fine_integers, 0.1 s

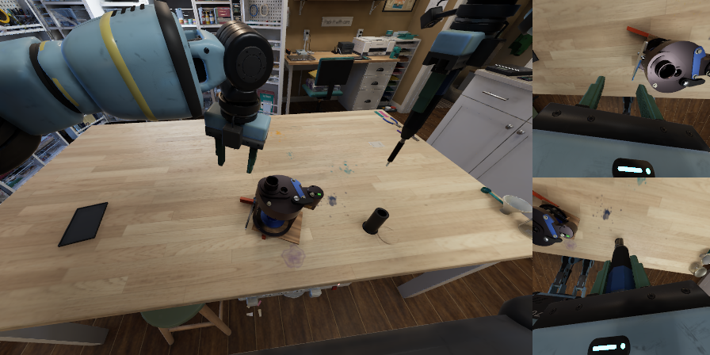R 538 -389 385, 0 0 -100, 39 -92 0, 32. L 513 25 279, 7 17 -98, -29 -94 -18, 56. Base. Head -6 45. Camera 200 -10 540, 70 -8 -71, -11 -99 0
53796,-38854,38472,-30749,-6308,45,3159,51337,2502,27906,-29326,4452,-592,5593,0,0,0,-1099,7837

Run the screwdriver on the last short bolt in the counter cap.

53752,-38767,38624,-30754,-6310,39,101,51302,2560,27925,-29332,4453,-607,5593,1,-2885,5,-1104,7835
